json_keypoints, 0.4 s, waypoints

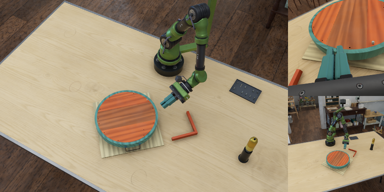R 318 -135 115, 24 -88 -42, -97 -26 0, 6. Camera 1132 -463 1468, -54 15 -83, 28 96 -1
{"arm": {"points": [289.0, -29.9, 164.5, 330.1, -131.9, 114.6, 305.0, -138.6, 114.5]}}

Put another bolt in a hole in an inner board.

{"arm": {"points": [274.0, -68.1, 157.5, 311.4, -170.5, 106.5, 292.1, -175.6, 106.5]}}
